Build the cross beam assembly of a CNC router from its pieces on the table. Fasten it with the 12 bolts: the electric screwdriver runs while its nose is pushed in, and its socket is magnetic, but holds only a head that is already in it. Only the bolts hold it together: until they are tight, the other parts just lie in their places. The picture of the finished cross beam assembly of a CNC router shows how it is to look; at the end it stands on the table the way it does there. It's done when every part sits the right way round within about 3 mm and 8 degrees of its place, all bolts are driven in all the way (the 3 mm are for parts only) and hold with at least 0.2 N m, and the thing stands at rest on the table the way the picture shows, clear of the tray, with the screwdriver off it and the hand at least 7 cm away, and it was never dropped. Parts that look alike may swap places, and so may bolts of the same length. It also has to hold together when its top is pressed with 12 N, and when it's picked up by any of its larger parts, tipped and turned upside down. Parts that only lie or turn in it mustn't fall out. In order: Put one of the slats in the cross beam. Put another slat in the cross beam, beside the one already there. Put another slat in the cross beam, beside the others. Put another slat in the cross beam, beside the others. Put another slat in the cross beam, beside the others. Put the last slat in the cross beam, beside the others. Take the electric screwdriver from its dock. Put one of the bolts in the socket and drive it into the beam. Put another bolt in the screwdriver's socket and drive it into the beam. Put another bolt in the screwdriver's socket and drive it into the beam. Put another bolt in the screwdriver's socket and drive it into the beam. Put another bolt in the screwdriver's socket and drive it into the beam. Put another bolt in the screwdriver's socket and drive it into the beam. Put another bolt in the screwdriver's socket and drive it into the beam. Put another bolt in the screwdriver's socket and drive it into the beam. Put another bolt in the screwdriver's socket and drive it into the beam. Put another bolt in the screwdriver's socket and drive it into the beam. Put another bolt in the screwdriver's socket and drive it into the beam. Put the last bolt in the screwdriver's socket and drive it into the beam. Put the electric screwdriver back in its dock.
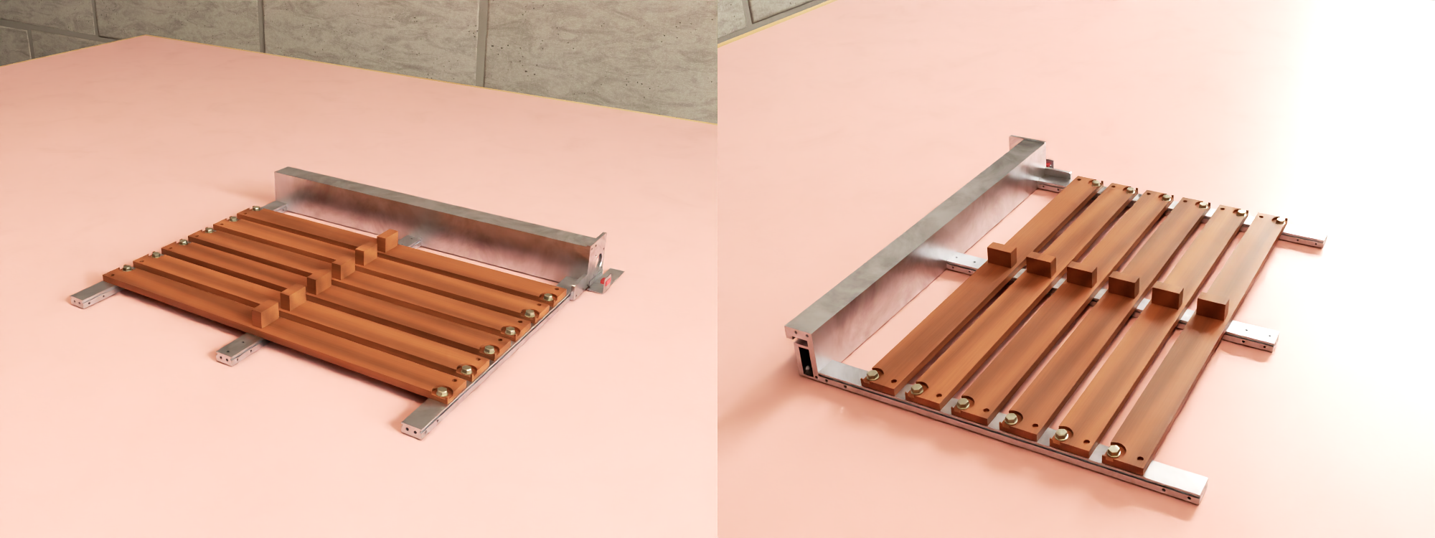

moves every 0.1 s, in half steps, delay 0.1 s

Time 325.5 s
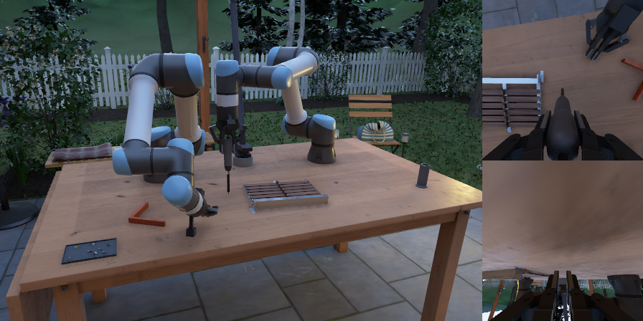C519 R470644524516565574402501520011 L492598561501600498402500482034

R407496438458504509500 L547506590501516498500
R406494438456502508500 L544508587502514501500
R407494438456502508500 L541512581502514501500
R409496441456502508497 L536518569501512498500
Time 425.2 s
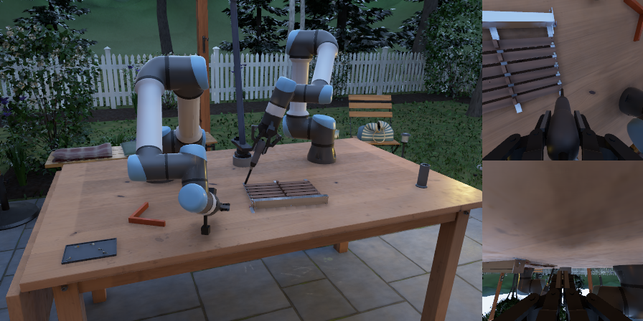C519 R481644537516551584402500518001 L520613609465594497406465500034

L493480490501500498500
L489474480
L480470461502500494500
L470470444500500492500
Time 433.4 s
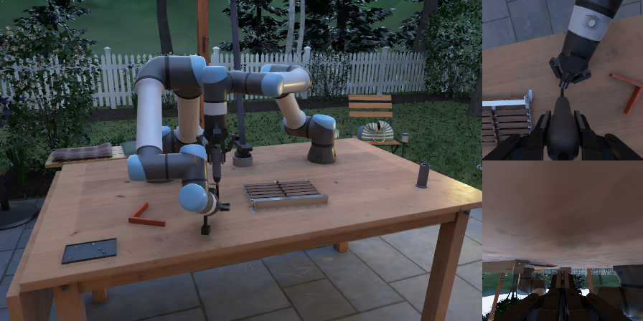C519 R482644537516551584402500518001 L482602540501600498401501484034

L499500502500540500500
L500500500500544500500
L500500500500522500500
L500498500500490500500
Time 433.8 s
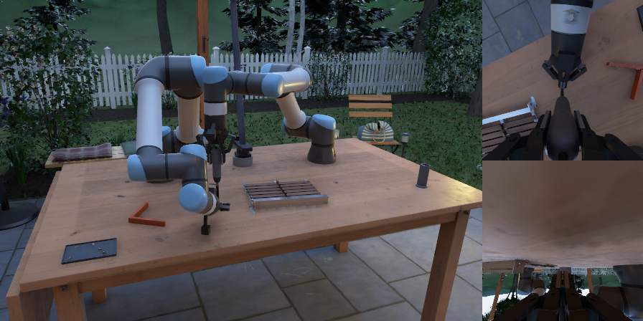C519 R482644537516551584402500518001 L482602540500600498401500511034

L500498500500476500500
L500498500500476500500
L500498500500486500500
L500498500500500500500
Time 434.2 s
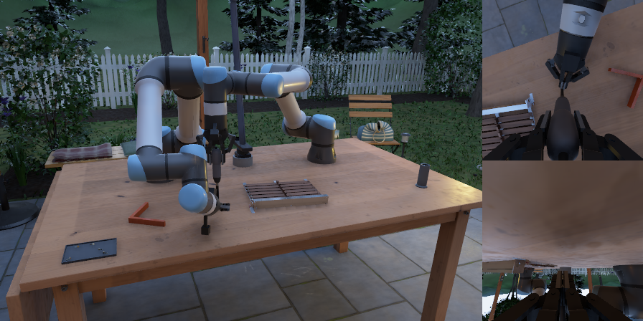C519 R482644537516551584402500518001 L482602540501600497400501496034

hold
hold
hold
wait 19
R500500500500500500514
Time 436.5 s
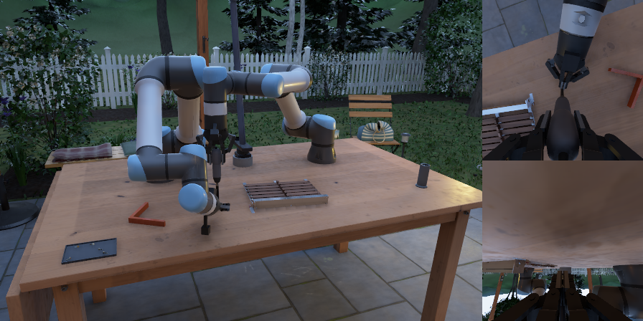C519 R482644537516551584402500518001 L482602540501600498400501497034

R500500500500500500505
hold
hold
hold
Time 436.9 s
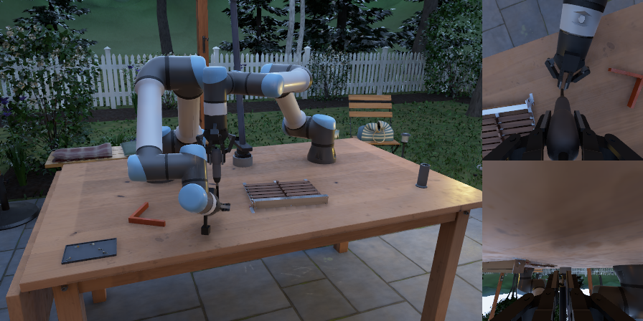C519 R482644537516551584402500518011 L482602540501600498400500497034

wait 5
L500496500
L502492501
R499500498 L506486502
R498500493 L513478506
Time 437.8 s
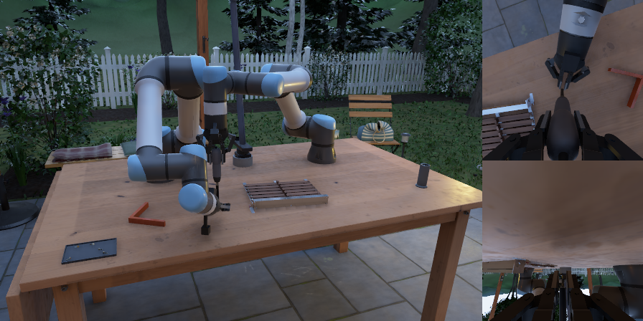C519 R482644537516551584402500518011 L482601540501600498400501497034

R494500484498498499500 L526476512
R485500473494492500500 L546482520
R474498461487484502500 L566488525
R456496452475470501500 L584494532
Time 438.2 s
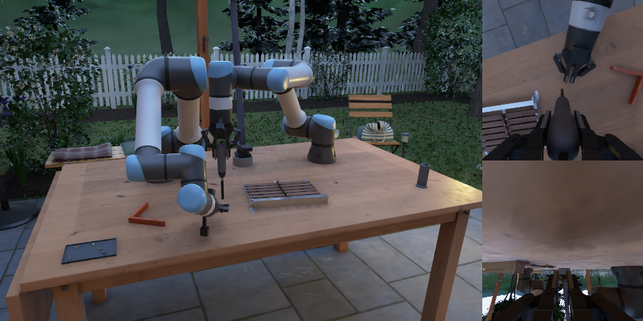C519 R480644533514553584401501516011 L487598543501600497400500497034

R440496447465458500500 L595498540500502500500
R429494442457448496500 L601502541
R423494441453442491500 L599502541
R419494441450438486500 L599502541
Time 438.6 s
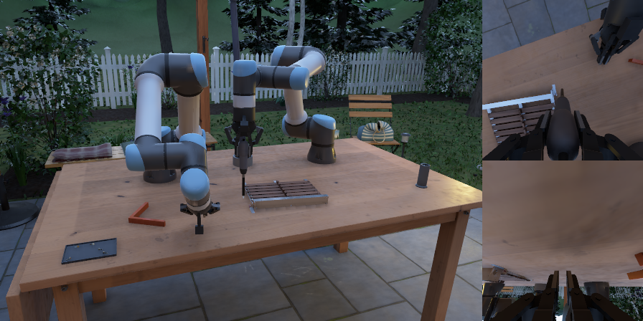C519 R468644522493571570401503488011 L507598550500600497400500498034

R418494443451436482503 L598500543
R416494445453436476503 L600502543
R413494448455436468494 L600502543501502498500
R410494449460436464500 L601504546
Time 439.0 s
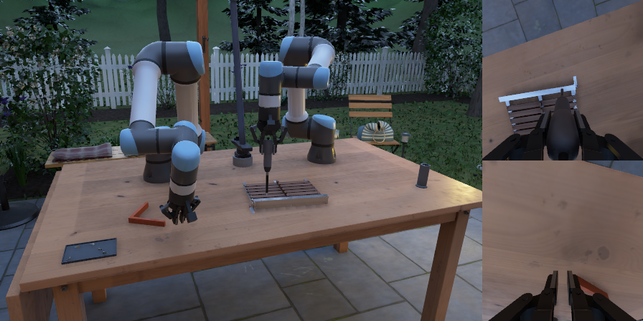C519 R450643510482592534417505444014 L529599560500600497400500498034

R409494449465436461500 L604504544
R407496446470436458500 L602504542
R405496446476438454500 L599502539
R407500448482440453500 L597500538
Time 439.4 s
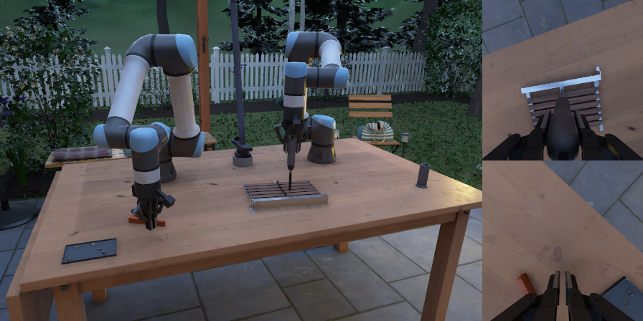C519 R431642498502600505454506411007 L551600569500600497400500499034

R409504453487442452500 L595502538
R426508460493452460500 L588508536
R441510466498464470500 L580514531502502499500
R464510479499478481500 L562518524
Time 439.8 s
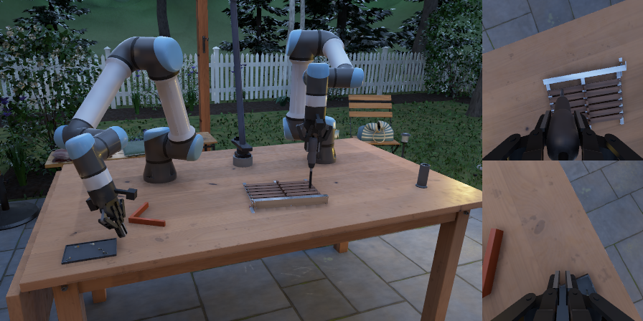C519 R412642488533594503496505400007 L572601578500600497400500499034

R482510491501488490500 L541520516
R495506496 L523518509
L509514505
R500500500 L502508501
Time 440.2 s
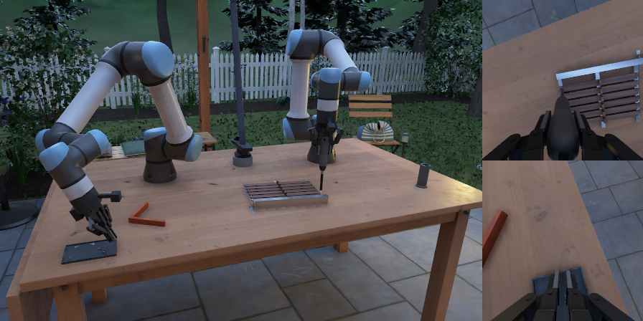C519 R407644485541591508508505400007 L582606582500600498400500500034

hold
hold
hold
hold
hold
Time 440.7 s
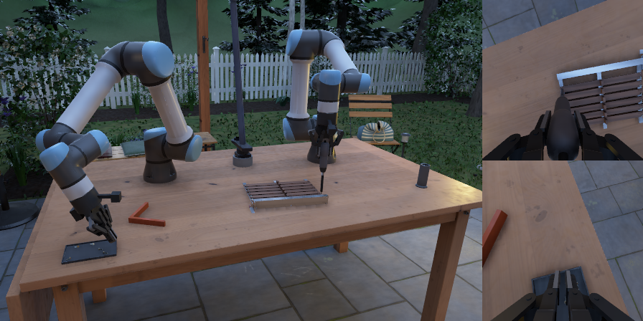C519 R407644485541591507508505400007 L582607582500600498400500500034

hold
hold
hold
hold
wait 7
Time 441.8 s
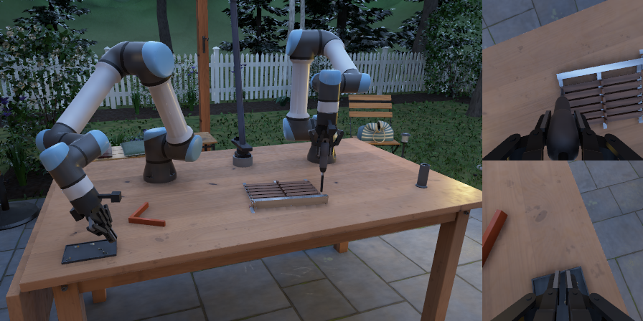C519 R407644485541591507508505400007 L582607582500600498400500500034

hold
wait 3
L500502500
L501506498
L501506496
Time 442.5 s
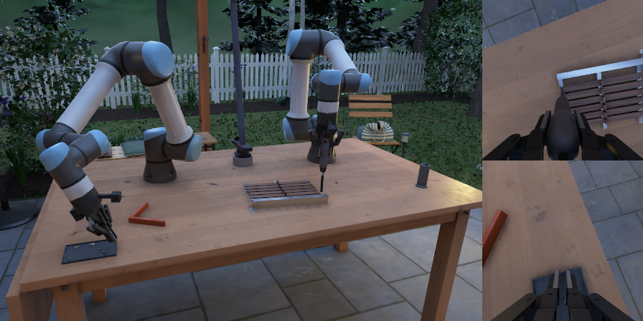C519 R407644485541591507508505400007 L582607582500600498400500500034

L501504496
L501504498
L501506498
L502504499
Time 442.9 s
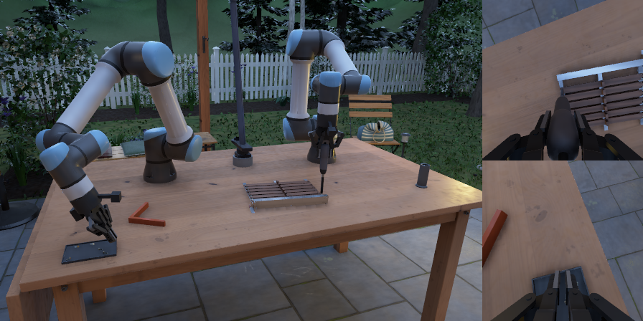C519 R407644485541591507508505400007 L582609581500600498400500500034

L502502501
L499502502
hold
L500502500
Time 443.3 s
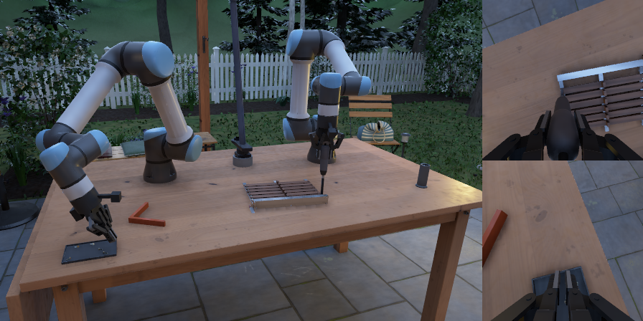C519 R407644485541591507508505400007 L582610581500600498400500500034

hold
L502500501
L502500501
hold
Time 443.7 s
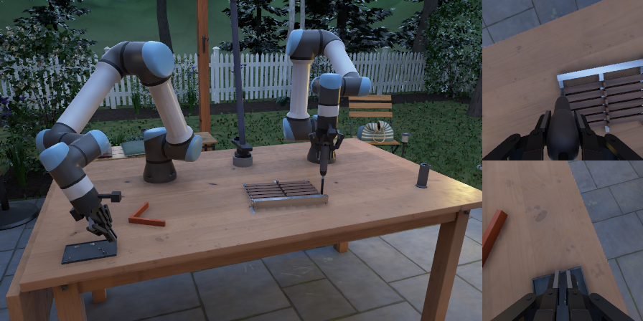C519 R407644485541591507508505400007 L582611581500600498400500500034

L501502498
L501502498
L500502500
L500500500
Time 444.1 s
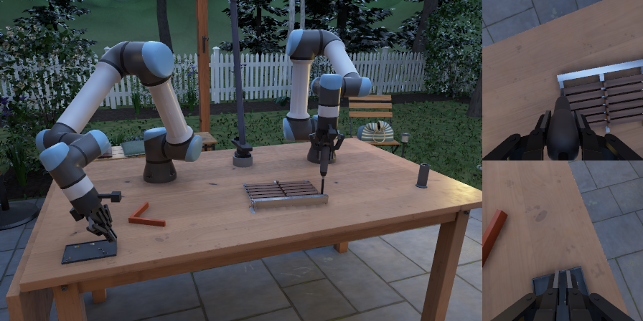C519 R407644485541591507508505400007 L582611581500600498400500500034

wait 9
L500502500
hold
hold
hold
hold
hold
hold
hold
hold
L500500500
hold
hold
hold
hold
hold
hold
hold
hold
L499500502
L499502504
hold
L498502501500500500500
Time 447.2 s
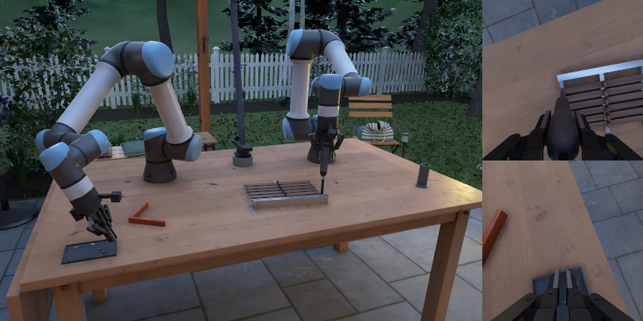C519 R407644485541591507508505400007 L582611581500600498400500500034

L496502499
L497502495
L501500496
L503500497
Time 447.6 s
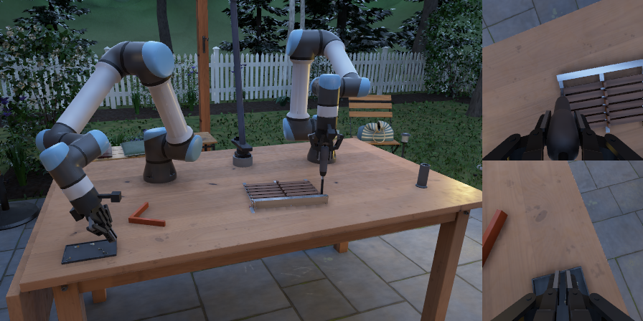C519 R407644485541591507508505400007 L582611581501600498400501500034

L502500499
L502500501
L501500502
L501500502
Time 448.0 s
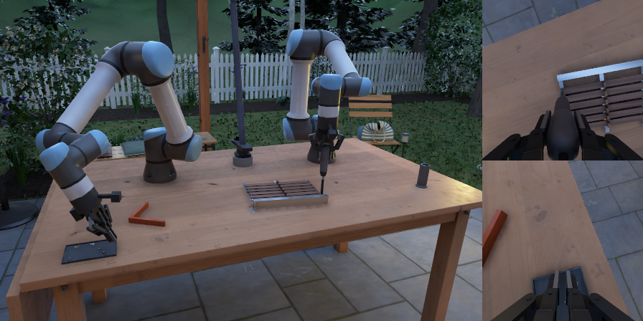C519 R407644485541591507508505400007 L582611581500600499400500500034

hold
L498500499
hold
L499500498
